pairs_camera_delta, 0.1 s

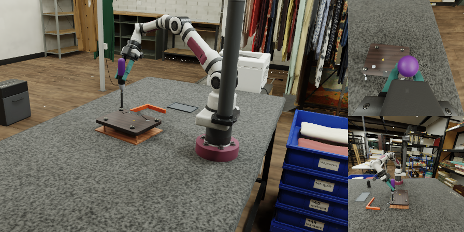R -241 -176 1474, -35 92 -16, -84 -23 49, 32. Camera 587, 4 -93 -36

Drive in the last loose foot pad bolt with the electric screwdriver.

position x=+0 y=-2 z=-1 grip=-32
